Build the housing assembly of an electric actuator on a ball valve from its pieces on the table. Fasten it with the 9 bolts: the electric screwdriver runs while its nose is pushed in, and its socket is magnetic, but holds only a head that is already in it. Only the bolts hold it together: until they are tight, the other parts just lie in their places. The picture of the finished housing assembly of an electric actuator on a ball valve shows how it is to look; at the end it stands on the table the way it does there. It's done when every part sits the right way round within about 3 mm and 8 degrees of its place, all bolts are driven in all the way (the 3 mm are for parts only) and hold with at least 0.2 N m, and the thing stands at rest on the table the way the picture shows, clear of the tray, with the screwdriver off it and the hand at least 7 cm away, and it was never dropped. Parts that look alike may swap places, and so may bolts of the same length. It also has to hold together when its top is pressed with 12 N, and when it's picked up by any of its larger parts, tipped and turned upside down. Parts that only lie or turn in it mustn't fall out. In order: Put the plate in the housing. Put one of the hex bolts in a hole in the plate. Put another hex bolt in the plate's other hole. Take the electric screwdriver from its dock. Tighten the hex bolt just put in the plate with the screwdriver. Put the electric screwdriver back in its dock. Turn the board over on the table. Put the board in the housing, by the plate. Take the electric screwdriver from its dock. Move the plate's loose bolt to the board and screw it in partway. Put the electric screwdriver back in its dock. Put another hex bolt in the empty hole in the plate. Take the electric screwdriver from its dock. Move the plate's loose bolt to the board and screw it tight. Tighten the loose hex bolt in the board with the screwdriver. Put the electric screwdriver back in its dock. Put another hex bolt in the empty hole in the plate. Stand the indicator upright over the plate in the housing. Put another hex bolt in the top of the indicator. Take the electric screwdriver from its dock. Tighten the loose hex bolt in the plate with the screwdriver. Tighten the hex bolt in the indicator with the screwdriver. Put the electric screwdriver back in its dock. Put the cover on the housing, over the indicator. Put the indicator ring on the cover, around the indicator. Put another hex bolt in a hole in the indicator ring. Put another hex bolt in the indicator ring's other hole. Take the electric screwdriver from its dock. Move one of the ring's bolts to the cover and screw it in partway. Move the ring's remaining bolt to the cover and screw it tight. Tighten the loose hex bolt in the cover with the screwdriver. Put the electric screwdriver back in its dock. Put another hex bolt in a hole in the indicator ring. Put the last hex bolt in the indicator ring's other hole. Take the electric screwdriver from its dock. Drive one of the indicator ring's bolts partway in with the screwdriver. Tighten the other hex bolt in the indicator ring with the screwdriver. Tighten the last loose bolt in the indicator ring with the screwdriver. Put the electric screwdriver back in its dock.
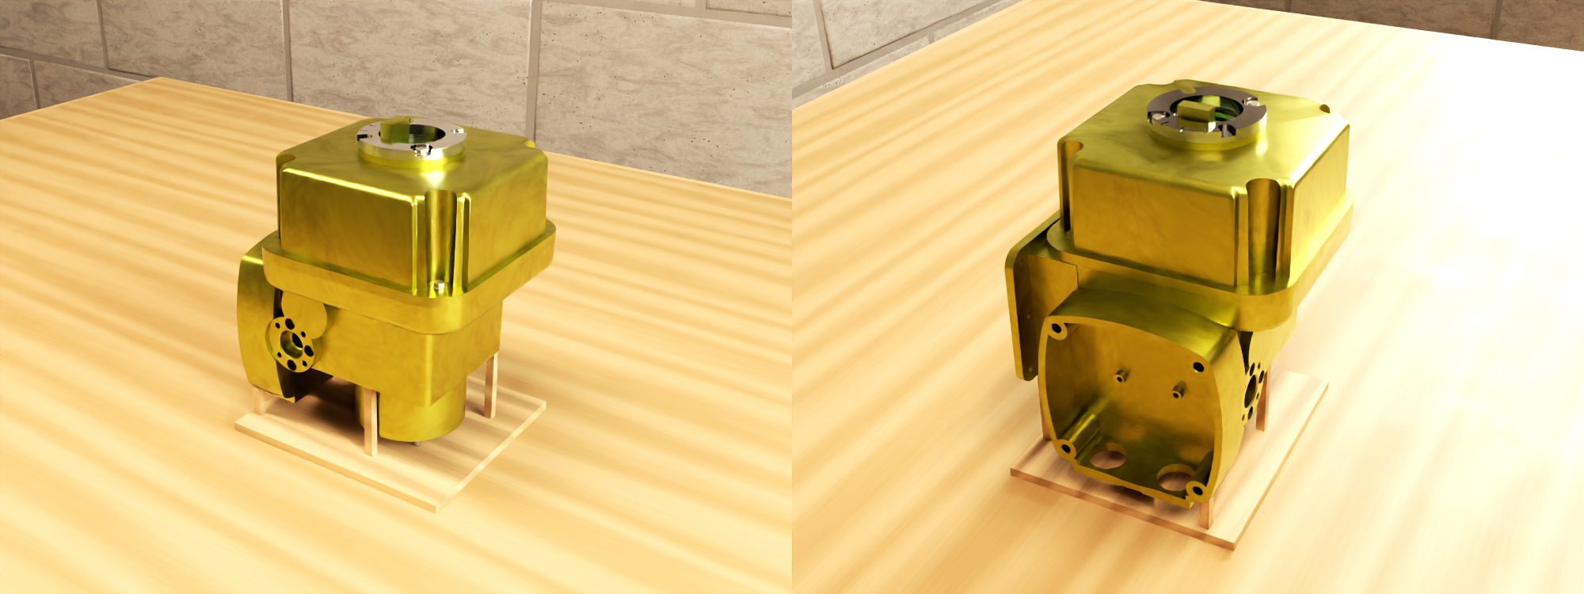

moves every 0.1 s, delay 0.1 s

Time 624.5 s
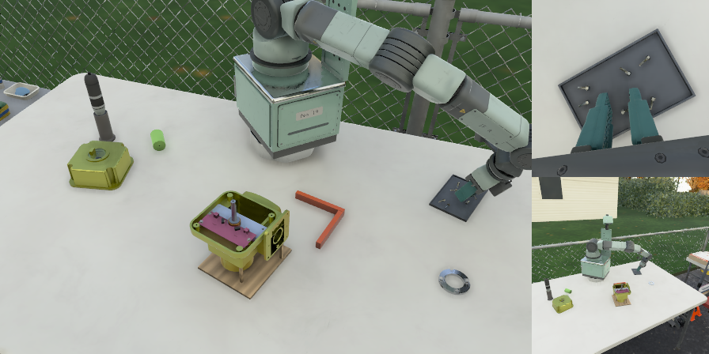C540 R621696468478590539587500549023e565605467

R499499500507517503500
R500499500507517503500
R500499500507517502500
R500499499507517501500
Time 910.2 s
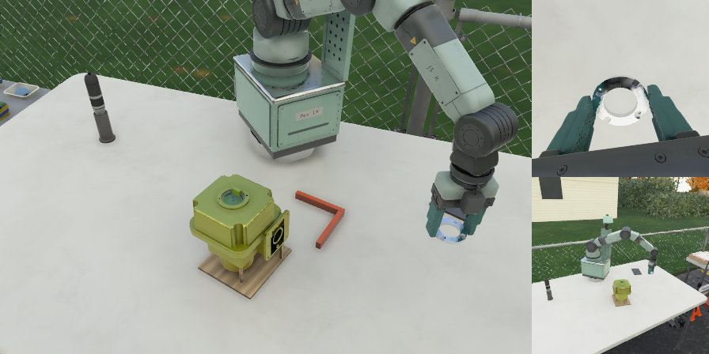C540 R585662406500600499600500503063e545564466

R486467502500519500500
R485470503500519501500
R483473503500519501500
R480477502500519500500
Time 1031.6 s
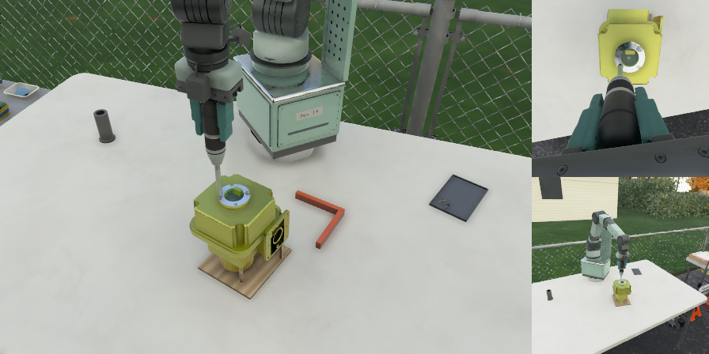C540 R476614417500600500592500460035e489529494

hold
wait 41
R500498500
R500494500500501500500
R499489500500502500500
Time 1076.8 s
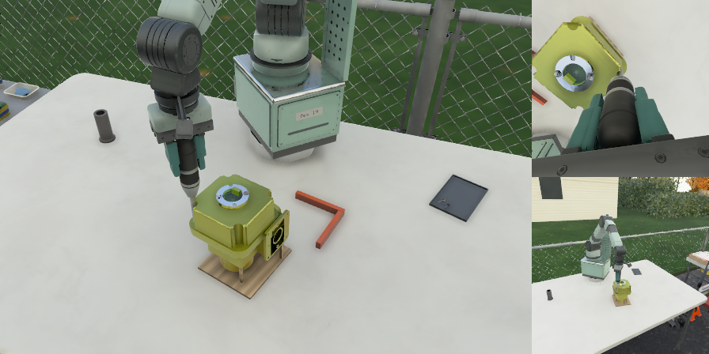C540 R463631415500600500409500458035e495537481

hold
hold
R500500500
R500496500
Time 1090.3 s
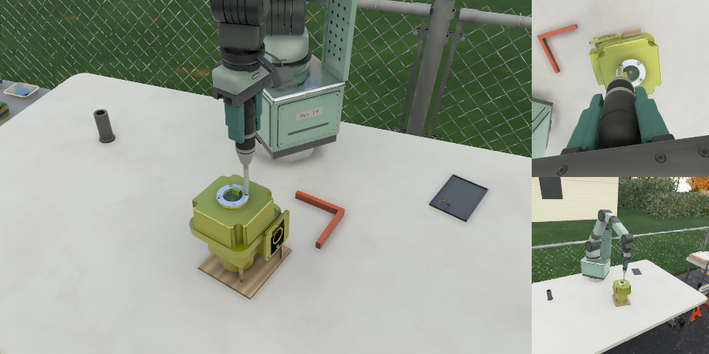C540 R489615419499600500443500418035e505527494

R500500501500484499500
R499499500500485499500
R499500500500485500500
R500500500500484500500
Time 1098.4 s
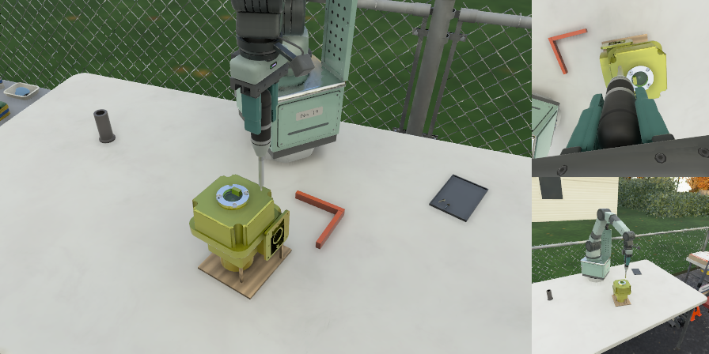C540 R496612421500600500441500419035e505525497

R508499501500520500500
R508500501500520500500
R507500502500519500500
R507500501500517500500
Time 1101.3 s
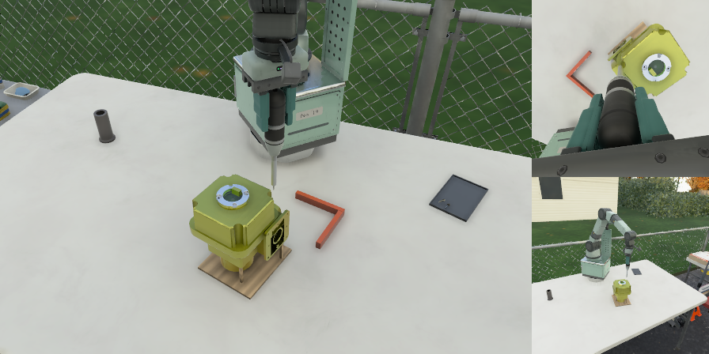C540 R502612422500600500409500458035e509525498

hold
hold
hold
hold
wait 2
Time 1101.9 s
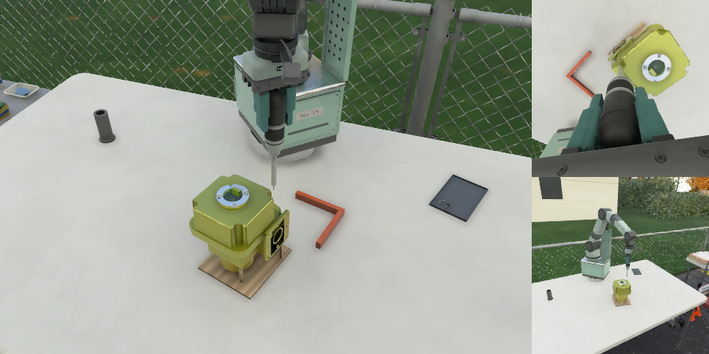C540 R502612422500600500409500458035e509525498

hold
hold
hold
hold
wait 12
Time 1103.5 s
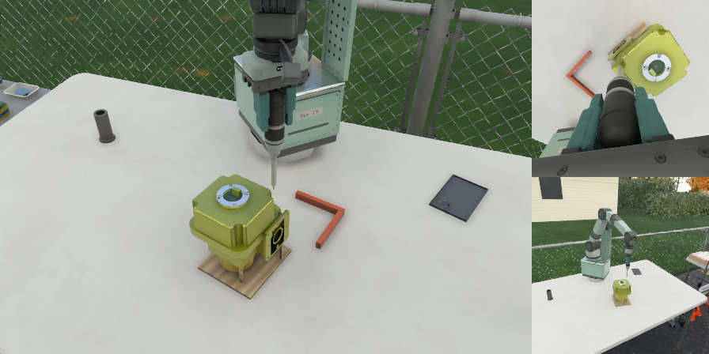C540 R502612422500600500409500458035e509525498

hold
hold
hold
hold
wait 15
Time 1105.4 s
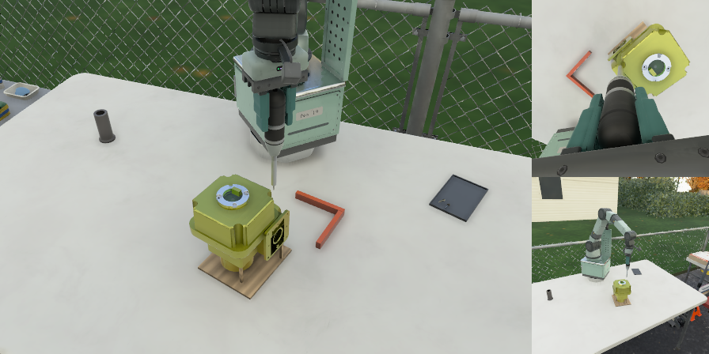C540 R502612422500600500409500458035e509525498

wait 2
R500503500
R500510500
R500520500
R500528500
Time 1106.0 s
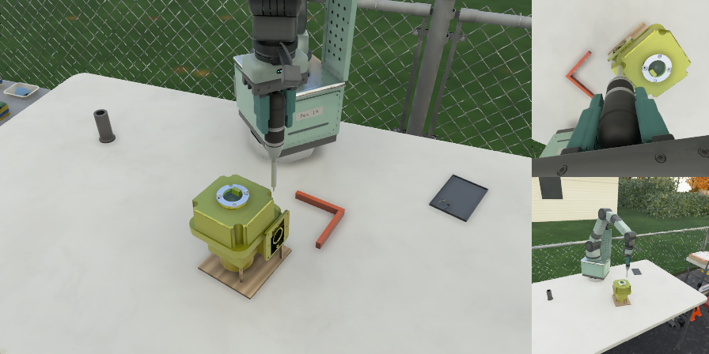C540 R502614422500600500409500458035e509525497

R499527500
R499520500
R498512500
R498507500
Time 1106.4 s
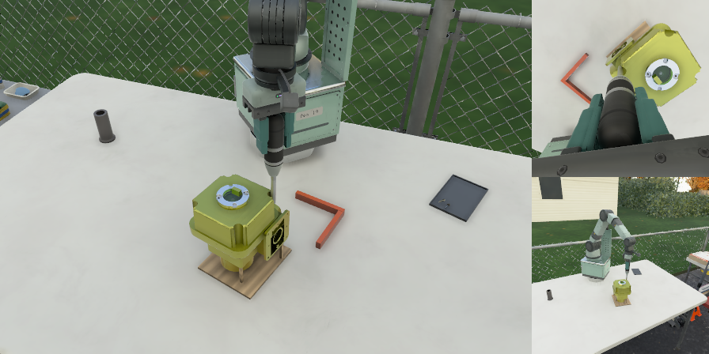C540 R502625421500600500409500458035e509527493

R498503500
R499501500
hold
hold
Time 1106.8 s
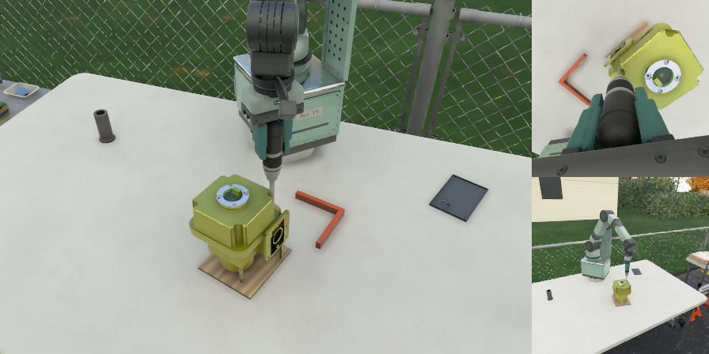C540 R501627422500600500409500458035e509528492

R500499500
hold
hold
hold
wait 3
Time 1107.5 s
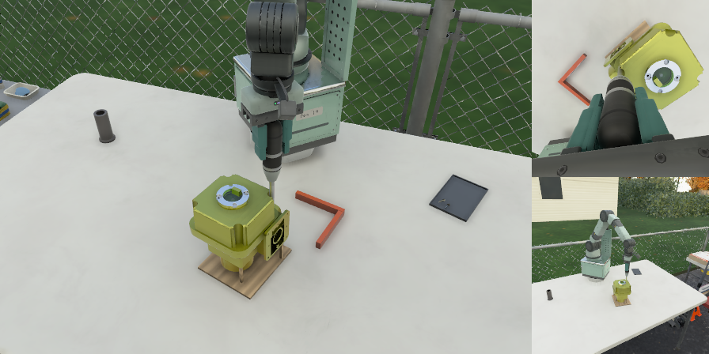C540 R501628422500600500409500458035e509528492

hold
hold
hold
hold
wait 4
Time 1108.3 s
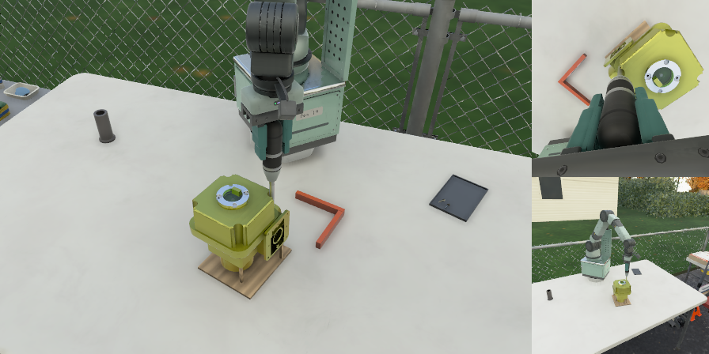C540 R501628422500600500409500458035e509528492

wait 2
R500500500
hold
R500500500
R500500500
hold
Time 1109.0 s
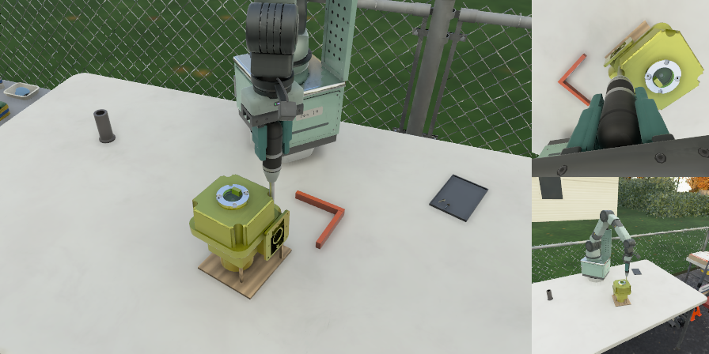C540 R501628422500600500409500458035e509528492

R500500500
R500501500
hold
R500500500
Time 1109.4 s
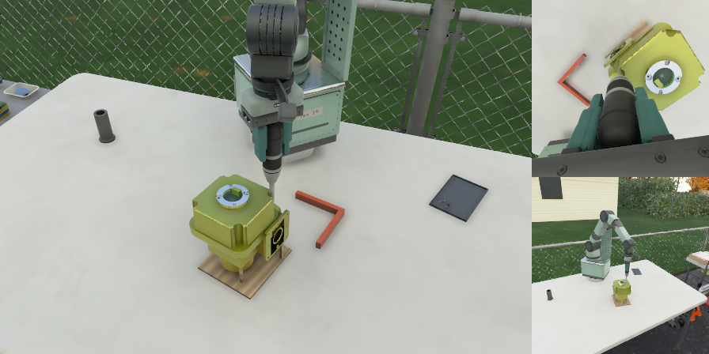C540 R501629422500600500409500458035e509528491

R500500500
hold
R500500500
hold
hold
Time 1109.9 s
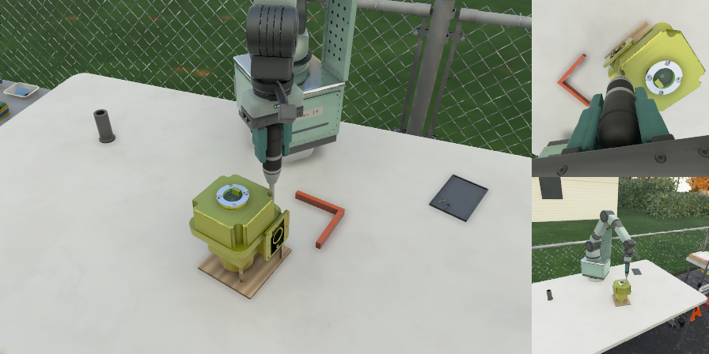C540 R501629422500600500409500458035e509528491

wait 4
R500501499
R500502499
hold
R500501500
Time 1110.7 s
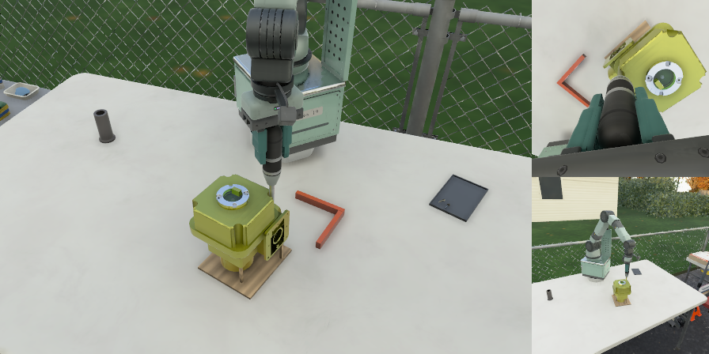C540 R501630421500600500409500458035e509529491

hold
R500501500
hold
hold
R500500500
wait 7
R499500499
R499500498
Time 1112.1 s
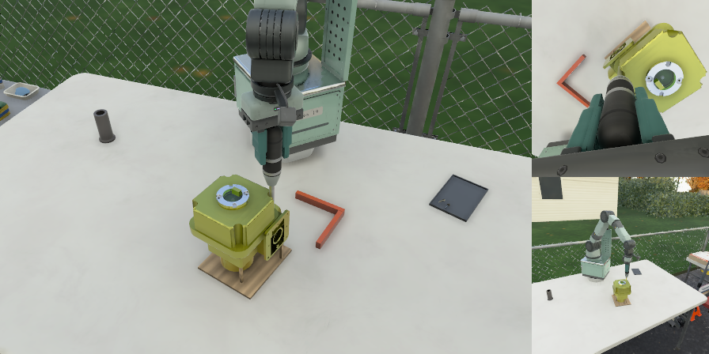C540 R501630421500600500409500458035e509529490

R500500498
R503500499
R503500501
R502500503
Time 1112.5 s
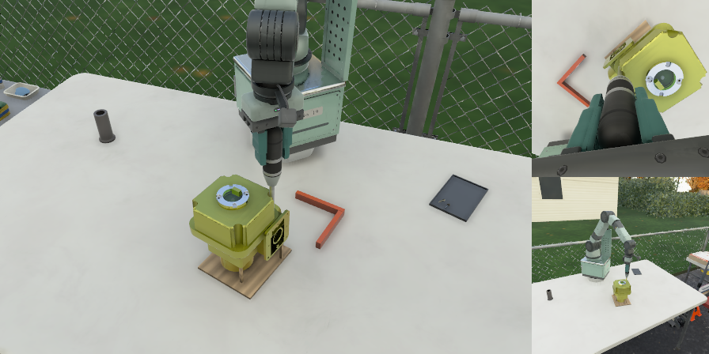C540 R501630421499600501409500459035e509529490

R500500503
R498500502
R497500501
R497500499
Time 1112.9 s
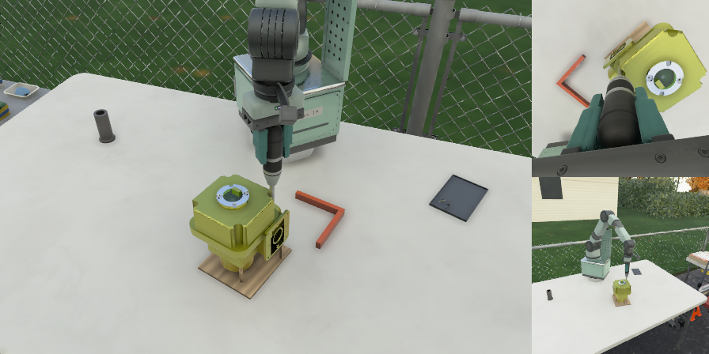C540 R501630422500600499409499458035e509528491

R499500497
R501500497
R503500498
R503500500
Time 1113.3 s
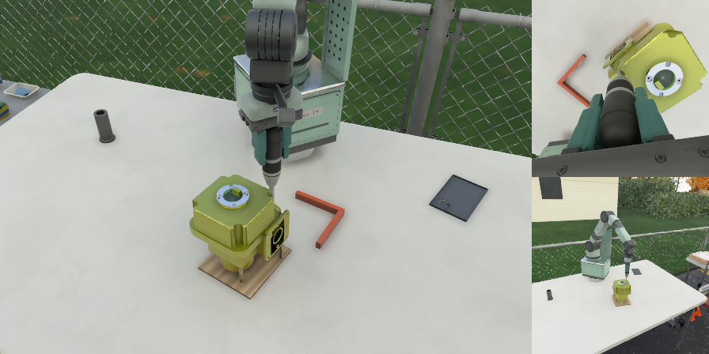C540 R501630421500600501409500459035e509529490

R502500502
R500500503
R499500502
R497500501
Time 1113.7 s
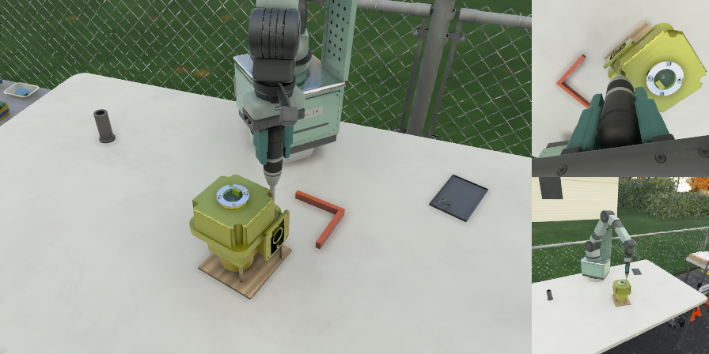C540 R501630422499600500409499458035e510528491

R498500500
R499500498
hold
R501500498
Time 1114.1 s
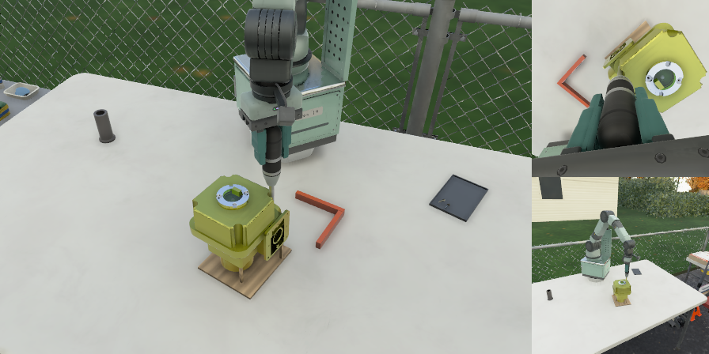C540 R501630421500600500409500458035e509529491

R502500500
R502500501
hold
R500500502
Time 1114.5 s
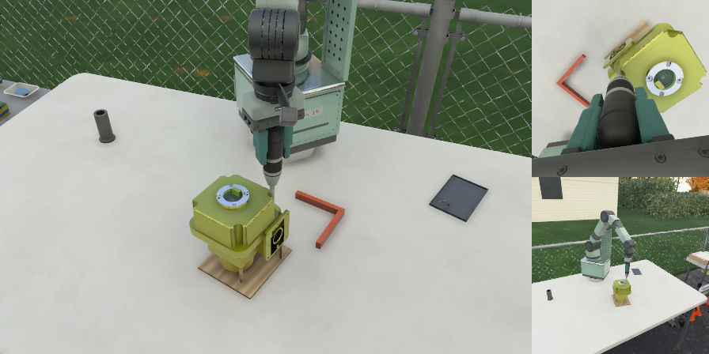C540 R501630421499600500409499458035e510529490

R499500501
R498500500
hold
R500501500
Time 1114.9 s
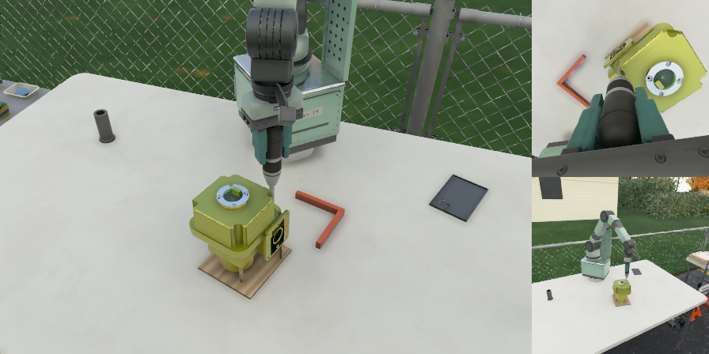C540 R501630421500600500409500458035e509528491

R501500500
hold
hold
hold
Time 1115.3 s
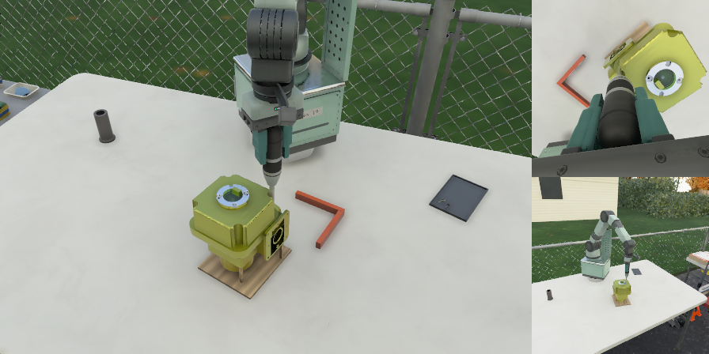C540 R501630421500600500409500458035e509529491

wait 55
R500501500
R500502500
hold
R500502500
R500503500
hold
hold
hold
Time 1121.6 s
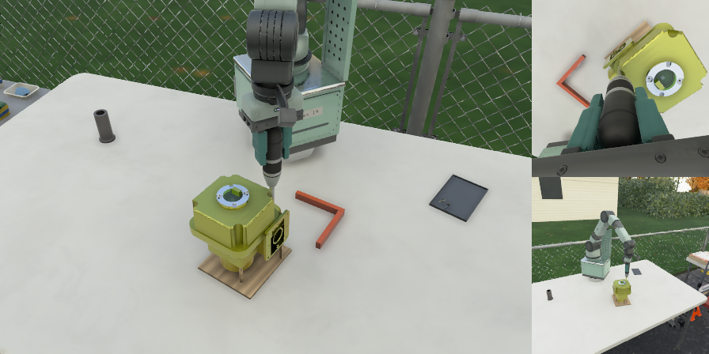C540 R501631421500600500409500458035e509529490

hold
R500503500
hold
hold
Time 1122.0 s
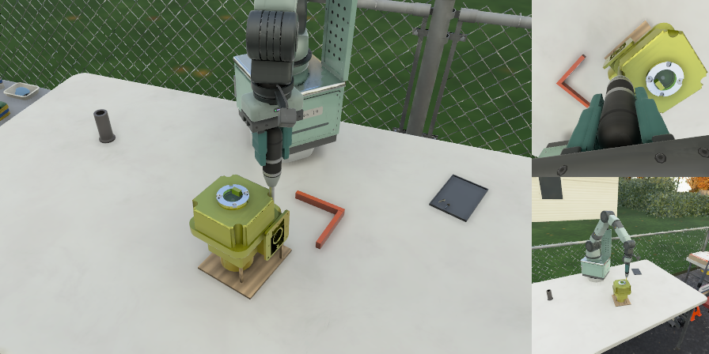C540 R501631421500600500409500458035e509529490

hold
hold
R500503500
hold
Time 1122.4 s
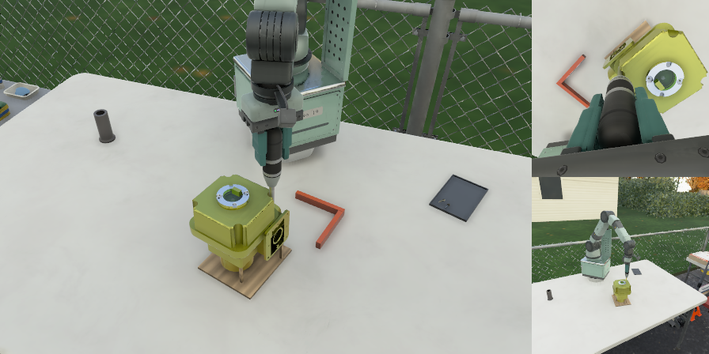C540 R501631421500600500409500458035e509529490

hold
hold
hold
hold
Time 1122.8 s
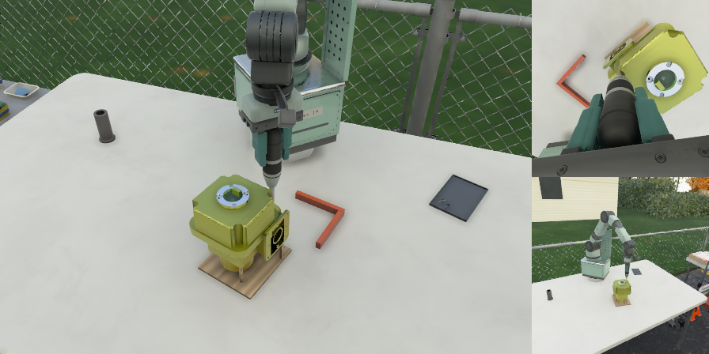C540 R501631421500600500409500458035e509529490

R500503500
hold
hold
hold
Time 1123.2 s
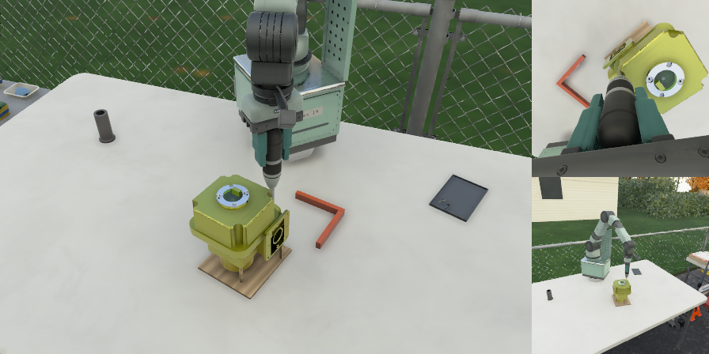C540 R501631421500600500409500458035e509529490

hold
Re505501499
hold
hold
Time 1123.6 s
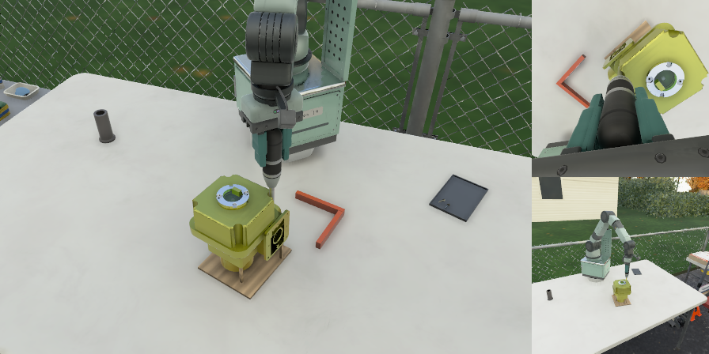C540 R501631421500600500409500458035e510529490

hold
R500503500
hold
hold
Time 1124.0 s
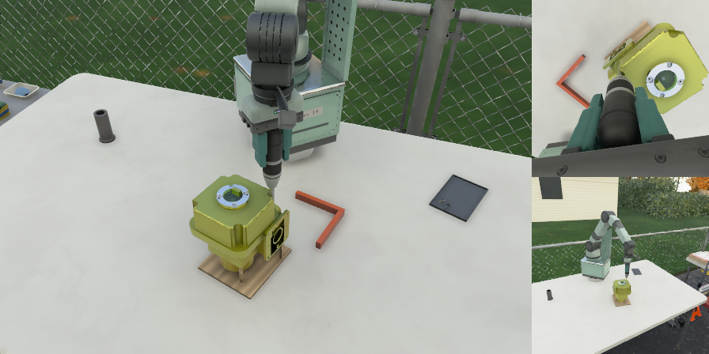C540 R501631421500600500409500458035e511529490

hold
R500503500
hold
hold
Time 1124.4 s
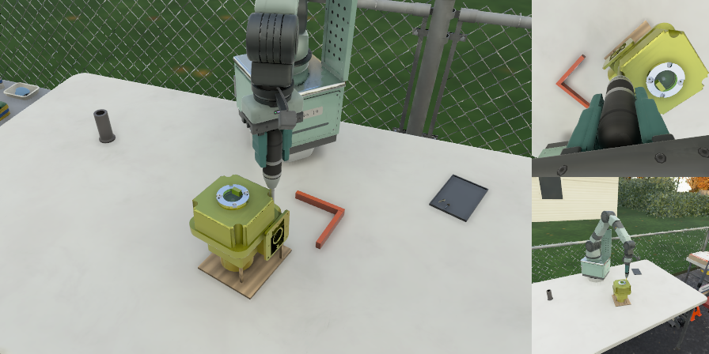C540 R501632421500600500409500458035e511529490

R500503500
hold
hold
R500503500
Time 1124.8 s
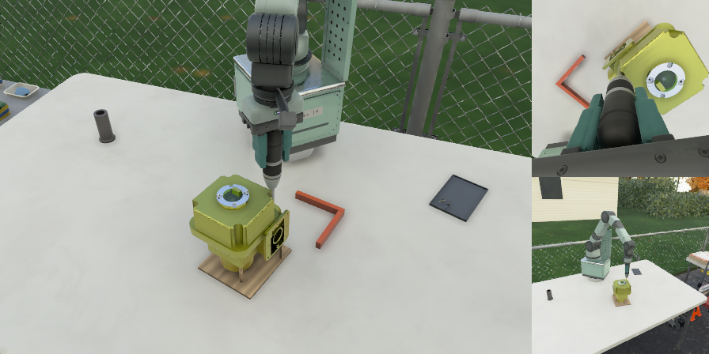C540 R501632421500600500409500458035e511529489

hold
hold
hold
R500503500
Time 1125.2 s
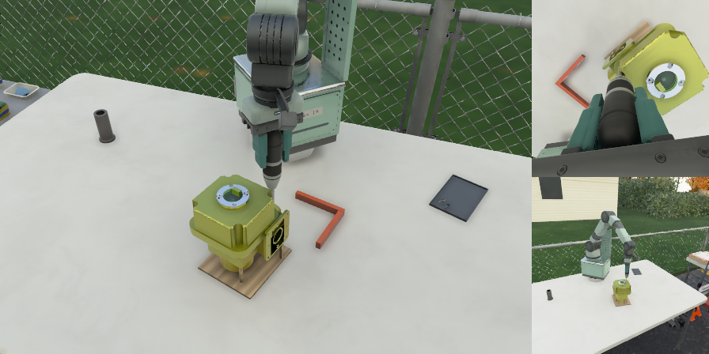C540 R501632421500600500409500458035e511529489

hold
hold
hold
R500503500
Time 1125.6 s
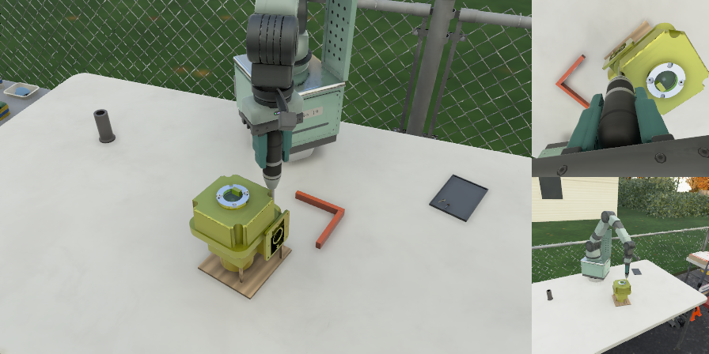C540 R501632421500600500409500458035e511529489

hold
hold
hold
hold
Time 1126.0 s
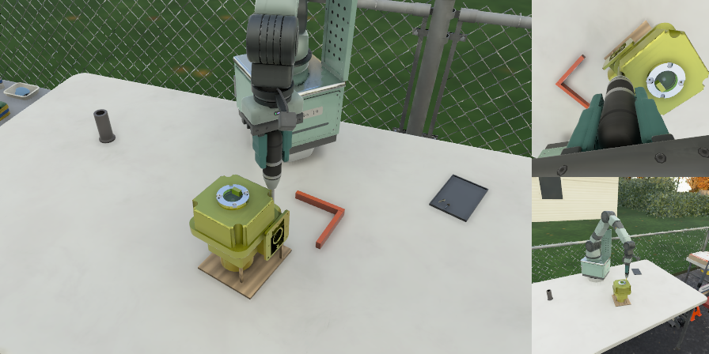C540 R501632421500600500409500458035e511529489

hold
hold
hold
hold
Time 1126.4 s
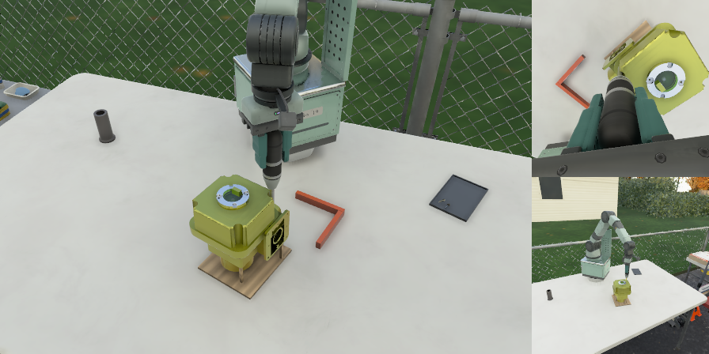C540 R501632421500600500409500458035e511529489

hold
hold
hold
hold
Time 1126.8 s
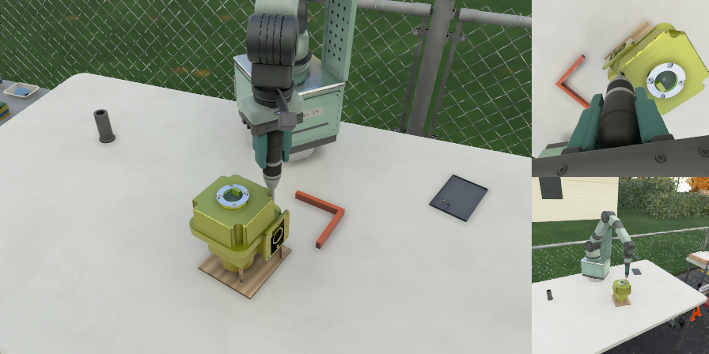C540 R501632421500600500409500458035e511529489

hold
hold
hold
hold
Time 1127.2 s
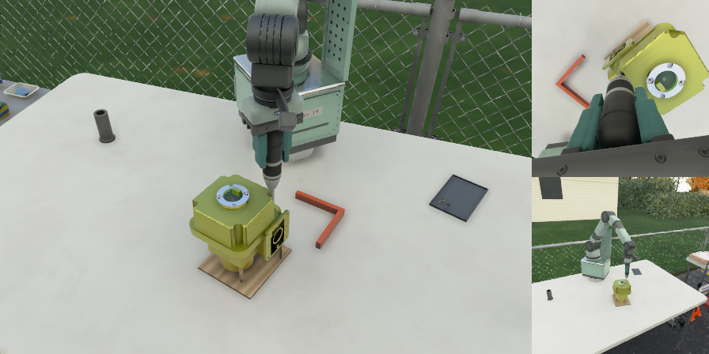C540 R501632421500600500409500458035e511529489

hold
hold
hold
hold
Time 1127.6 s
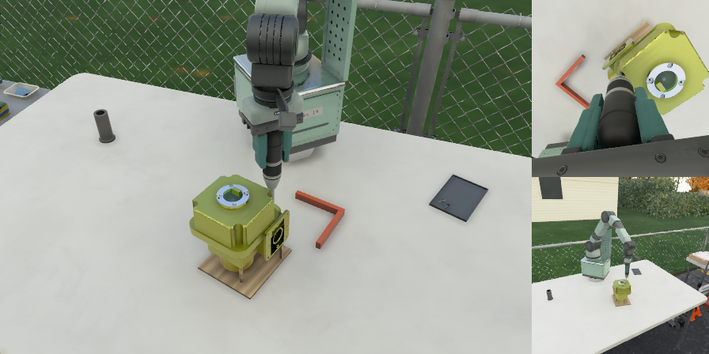C540 R501632421500600500409500458035e511529489

hold
hold
hold
hold
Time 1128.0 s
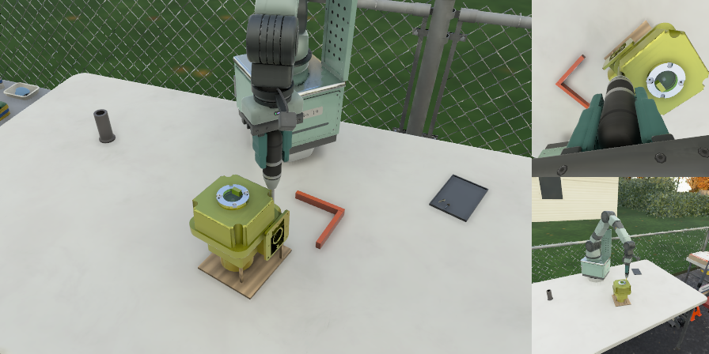C540 R501632421500600500409500458035e511529489

hold
hold
hold
hold
